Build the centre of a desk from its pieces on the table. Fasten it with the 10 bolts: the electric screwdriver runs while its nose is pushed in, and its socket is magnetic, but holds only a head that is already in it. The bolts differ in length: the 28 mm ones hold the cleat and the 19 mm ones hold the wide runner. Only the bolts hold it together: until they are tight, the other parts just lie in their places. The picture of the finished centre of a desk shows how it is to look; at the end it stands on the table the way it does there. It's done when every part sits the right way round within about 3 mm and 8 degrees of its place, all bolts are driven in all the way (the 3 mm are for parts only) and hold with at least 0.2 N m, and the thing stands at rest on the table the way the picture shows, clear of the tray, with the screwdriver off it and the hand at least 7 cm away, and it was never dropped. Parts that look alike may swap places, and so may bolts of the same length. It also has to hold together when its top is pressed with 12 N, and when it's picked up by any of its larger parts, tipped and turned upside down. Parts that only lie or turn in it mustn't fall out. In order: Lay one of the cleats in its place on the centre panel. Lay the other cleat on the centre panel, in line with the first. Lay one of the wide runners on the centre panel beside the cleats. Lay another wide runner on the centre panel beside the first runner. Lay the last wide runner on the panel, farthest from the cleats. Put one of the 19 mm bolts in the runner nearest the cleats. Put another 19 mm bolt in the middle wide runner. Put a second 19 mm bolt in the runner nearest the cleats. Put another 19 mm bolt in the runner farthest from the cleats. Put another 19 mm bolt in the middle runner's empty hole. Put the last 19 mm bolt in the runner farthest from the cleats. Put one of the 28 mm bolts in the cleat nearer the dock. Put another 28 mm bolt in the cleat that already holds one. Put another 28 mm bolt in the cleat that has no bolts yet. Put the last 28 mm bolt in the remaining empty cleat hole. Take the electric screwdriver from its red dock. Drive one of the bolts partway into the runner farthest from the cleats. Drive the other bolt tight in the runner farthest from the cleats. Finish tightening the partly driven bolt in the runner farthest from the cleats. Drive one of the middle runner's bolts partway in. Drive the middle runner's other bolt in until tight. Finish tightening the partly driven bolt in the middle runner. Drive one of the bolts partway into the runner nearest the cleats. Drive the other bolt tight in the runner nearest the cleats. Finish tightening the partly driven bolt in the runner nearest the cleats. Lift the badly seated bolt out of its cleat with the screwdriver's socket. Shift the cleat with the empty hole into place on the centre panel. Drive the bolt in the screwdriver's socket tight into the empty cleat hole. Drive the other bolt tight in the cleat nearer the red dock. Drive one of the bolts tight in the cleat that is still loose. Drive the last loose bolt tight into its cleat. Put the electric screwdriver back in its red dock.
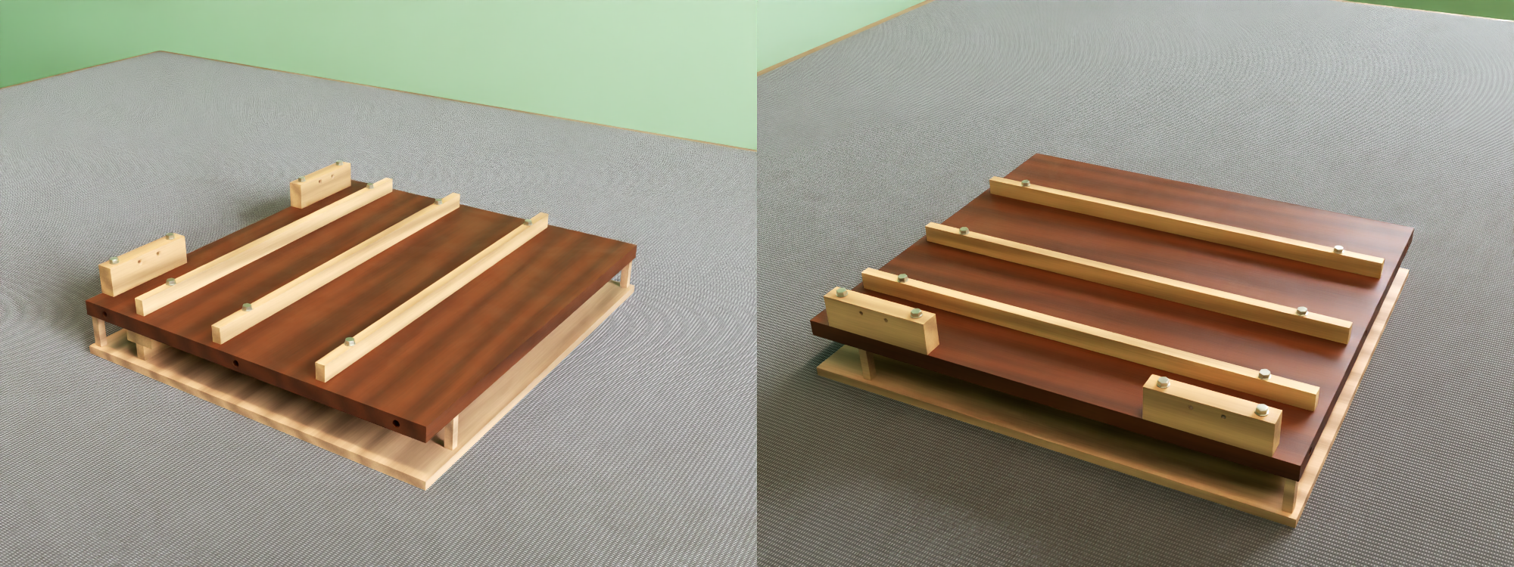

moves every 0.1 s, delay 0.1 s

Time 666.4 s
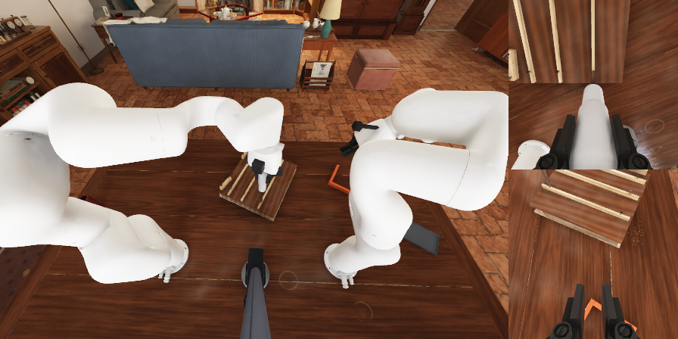C554 R590639372436577502503500600017e561562296 L507636340500600500590500455034e418558284

hold
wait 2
Le502500496
hold
hold
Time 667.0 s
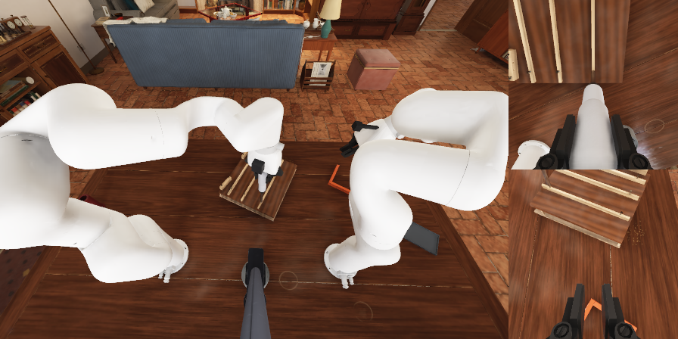C554 R590639372436577502503500600017e561562296 L507636340500600500589500455034e418558284

hold
hold
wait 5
L499500501
L499499501
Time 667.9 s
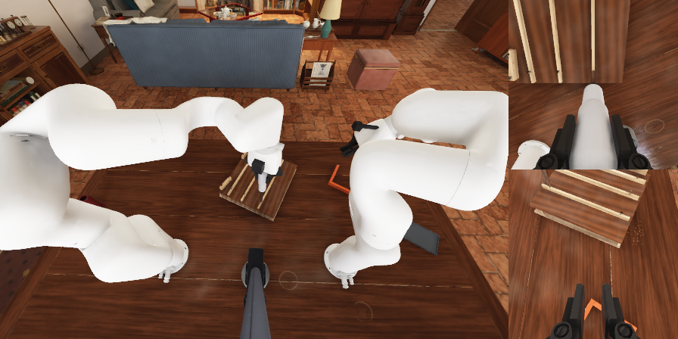C554 R590639372436577502503500600017e561562296 L507636340500600500590500455034e418558283

L498499501
hold
L500499500
L501499499
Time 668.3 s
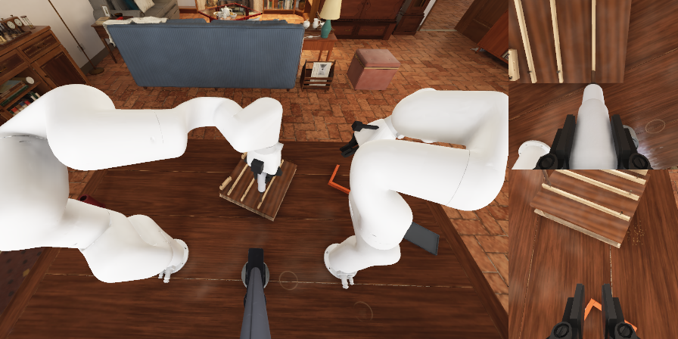C554 R590639372436577502503500600017e561562296 L507636340500600500590500455034e418558283

hold
L501499499
L501500500
L501500501
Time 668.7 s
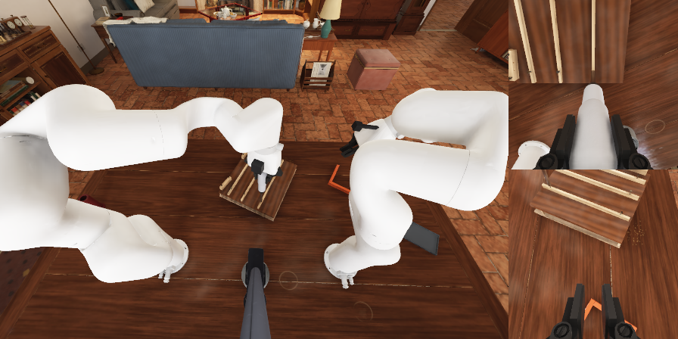C554 R590639372436577502503500600017e561562296 L507636340500600500590500455034e418558283

hold
L500500501
hold
L499499500
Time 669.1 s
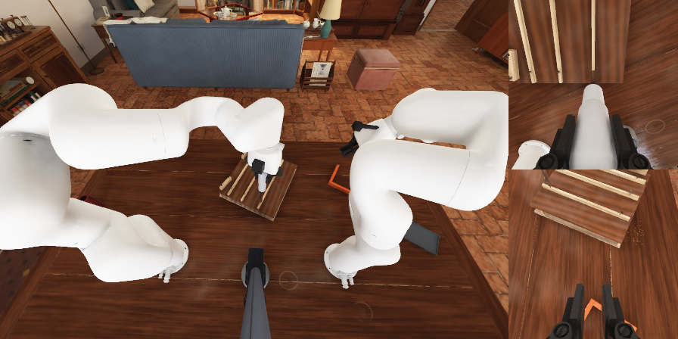C554 R590639372436577502503500600017e561562296 L507636340500600500589500455034e418558284

hold
hold
hold
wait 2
Le503500496
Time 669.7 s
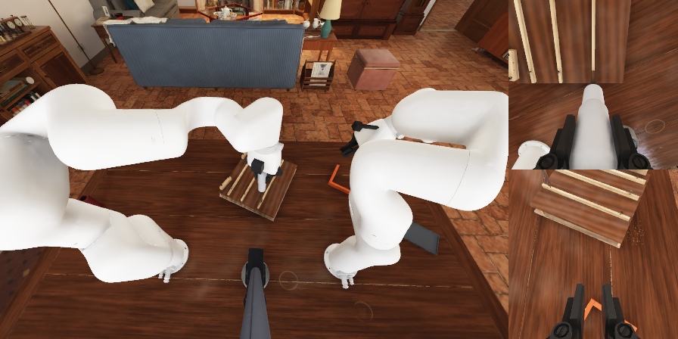C554 R590639372436577502503500600017e561562296 L507636340500600500590500455034e418558283

L500500500
L500502500
L500503500
L499504500
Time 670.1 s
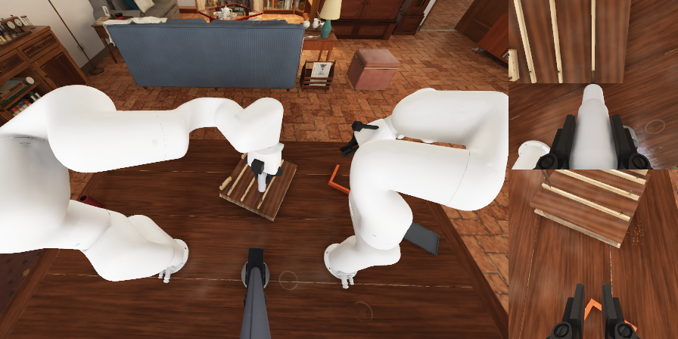C554 R590639372436577502503500600017e561562296 L507636340500600500589500455034e419558282

hold
L499504499
hold
hold
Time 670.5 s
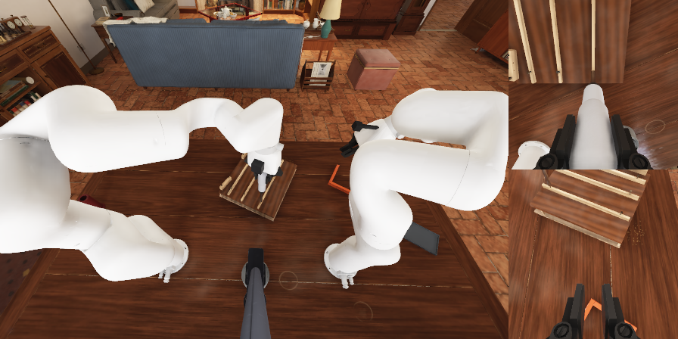C554 R590639372436577502503500600017e561562296 L507636340500600500590500455034e419558282

L499504500
L499505500
hold
hold
